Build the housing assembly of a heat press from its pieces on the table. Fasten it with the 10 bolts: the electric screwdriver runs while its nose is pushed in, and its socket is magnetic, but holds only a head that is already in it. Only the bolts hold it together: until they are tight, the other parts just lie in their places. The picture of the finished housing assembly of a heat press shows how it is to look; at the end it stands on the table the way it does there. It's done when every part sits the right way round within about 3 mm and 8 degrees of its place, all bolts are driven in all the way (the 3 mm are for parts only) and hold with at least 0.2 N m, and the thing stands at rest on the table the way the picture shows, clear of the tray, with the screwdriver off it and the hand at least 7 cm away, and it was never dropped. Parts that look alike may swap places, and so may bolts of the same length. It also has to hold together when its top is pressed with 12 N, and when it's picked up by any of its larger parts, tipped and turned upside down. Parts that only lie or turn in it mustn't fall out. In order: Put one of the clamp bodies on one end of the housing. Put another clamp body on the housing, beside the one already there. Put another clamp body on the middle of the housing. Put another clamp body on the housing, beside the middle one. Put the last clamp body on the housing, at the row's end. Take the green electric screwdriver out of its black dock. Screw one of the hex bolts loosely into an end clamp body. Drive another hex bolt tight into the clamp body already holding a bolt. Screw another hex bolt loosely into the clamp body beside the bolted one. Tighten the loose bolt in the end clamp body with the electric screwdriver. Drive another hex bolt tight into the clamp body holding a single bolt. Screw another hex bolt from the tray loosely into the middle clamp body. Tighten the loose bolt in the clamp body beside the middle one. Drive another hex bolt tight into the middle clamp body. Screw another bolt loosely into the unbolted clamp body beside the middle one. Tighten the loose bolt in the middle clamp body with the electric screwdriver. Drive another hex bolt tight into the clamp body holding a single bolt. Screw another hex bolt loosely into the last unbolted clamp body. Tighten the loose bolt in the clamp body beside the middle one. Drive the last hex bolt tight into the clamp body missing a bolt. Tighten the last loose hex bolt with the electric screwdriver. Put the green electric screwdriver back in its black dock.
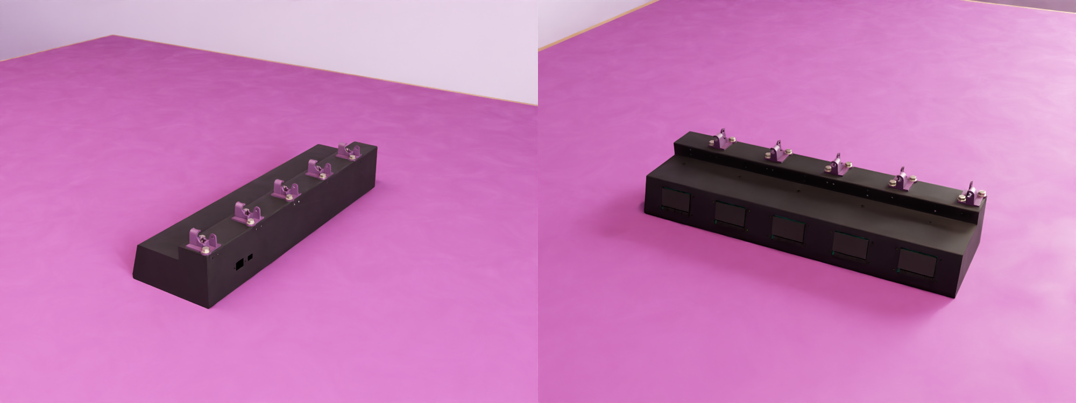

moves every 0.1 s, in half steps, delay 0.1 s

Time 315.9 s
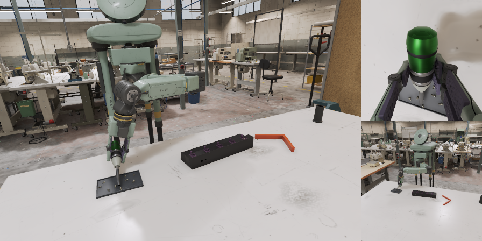C520 R435589413472596499588526539036e514535481

R523494493510538468500
R519494492511534472500
R511498491506520483500
R507500491503510492500
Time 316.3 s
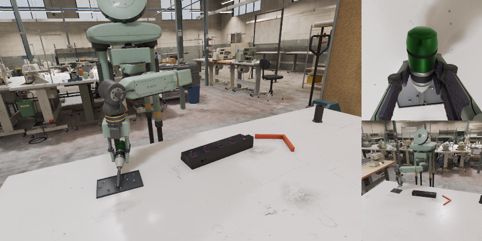C520 R440589412495599510599504514036e506527471

R503500496
R504498499
R506496503
R506496503
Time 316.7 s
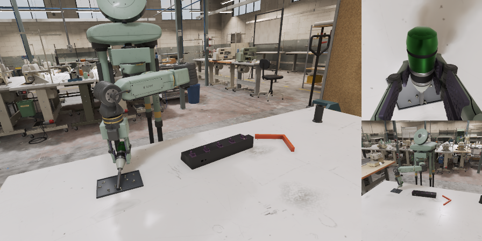C520 R441589411499599512600500510036e505526469

R502496502
hold
R498494500
R498492500
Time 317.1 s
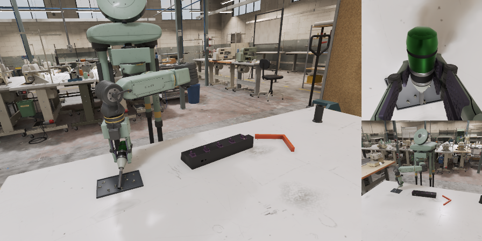C520 R442589411499599512599500510036e505526470

R498490502
R493490507500496500500
R478490517500482500500
R469492524500470500500
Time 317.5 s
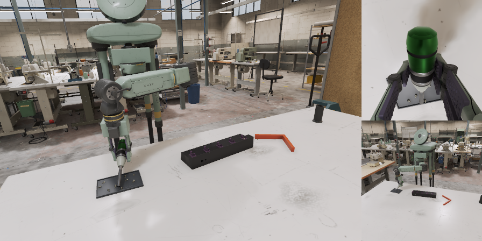C520 R441587412499599512599500511036e505525470

R469496526500468500500
R478500519500474500500
R489500509
hold
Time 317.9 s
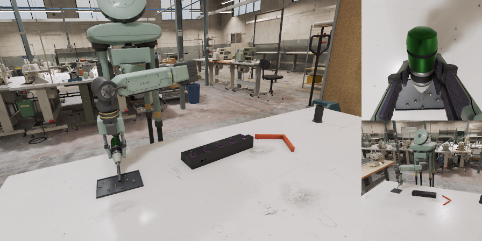C520 R435587417497599511594500533036e505523470

hold
hold
hold
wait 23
R502498498499498504500
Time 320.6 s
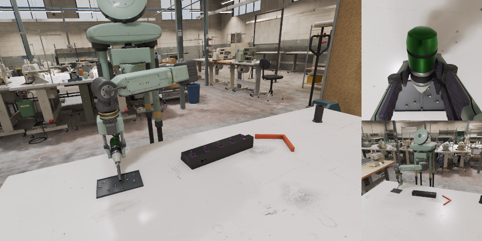C520 R434587417496599511594500533036e505523470

R511502491496498515500
R516506484493496523500
R514510484494498519500
R508508487497500508500
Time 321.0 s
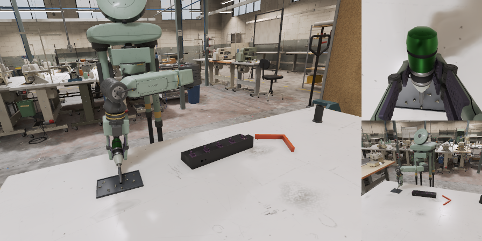C520 R437588415485599508593512535036e509528474

hold
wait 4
R500500500
hold
hold
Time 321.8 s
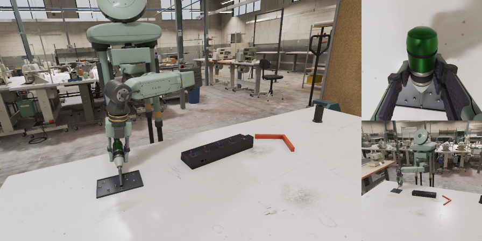C520 R437589414483598507593514535036e510530475

R500500500
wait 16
R502500498
R505498491
R505498489
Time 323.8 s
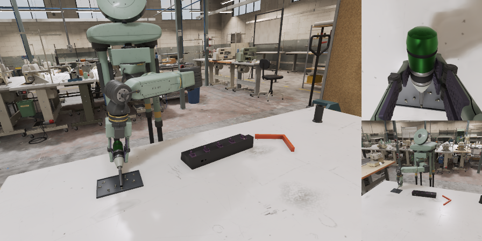C520 R438589413483598506593514535036e510530475

R503500492
R503500494
R501500494
R501498494
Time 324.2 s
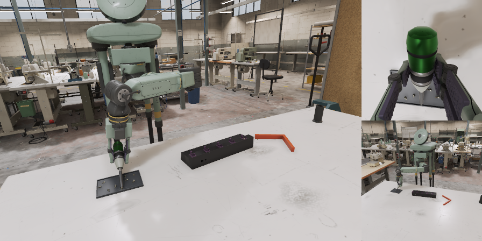C520 R438589411483598506593514535036e510530475

hold
hold
hold
R502500498499496506500
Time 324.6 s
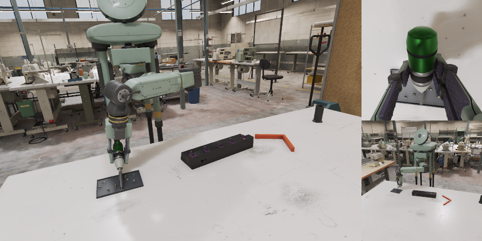C520 R438589411483598507593514535036e509530474

R502500498498492512500
R502500500496490517500
R502500500494490517500
R502498500496494513500
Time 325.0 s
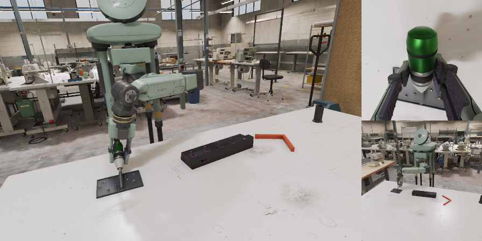C520 R438589411473596503589523539036e512533478

R502498498
R500498498500498502500
R500496500
R501494506501504494500
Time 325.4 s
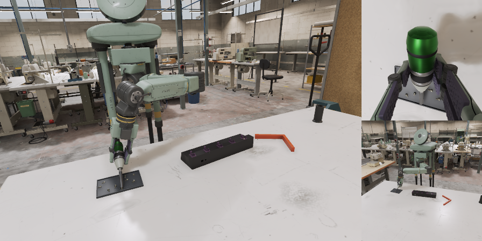C520 R439589411469595501587528541036e514536481

R498494512506508483500
R494494517507512477500
R494496517507512475500
R498498512504508483500
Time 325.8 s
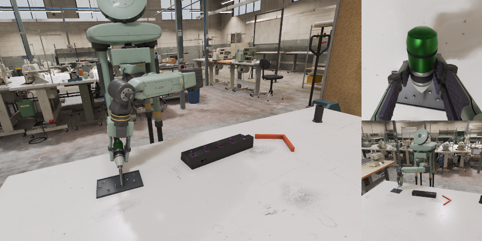C520 R438588414482598507592515535036e511531477

R499498506501504494500
hold
hold
hold
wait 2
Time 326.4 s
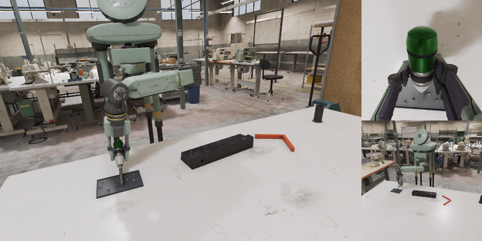C520 R438588415487599508594509533036e509528474

hold
hold
hold
hold
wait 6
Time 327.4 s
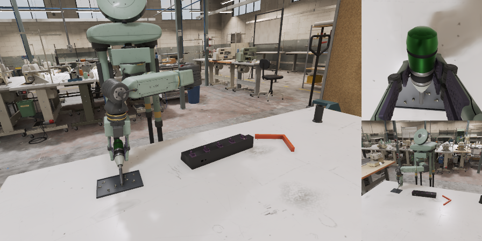C520 R438588415487599508594510533036e509528474

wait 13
R502496500
R510482503
R525464505500498500500
R550454510492480501500
R570454515484458504500
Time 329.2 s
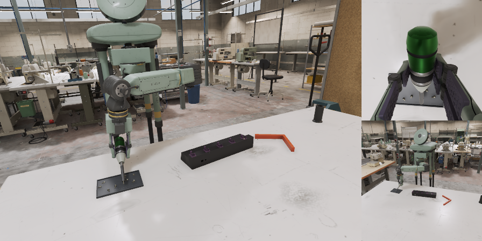C520 R440585415487599508594510534036e510526476

R585454519481446508500
R587456519483444512500
R587460519484444516500
R588464523484446518500e530508623
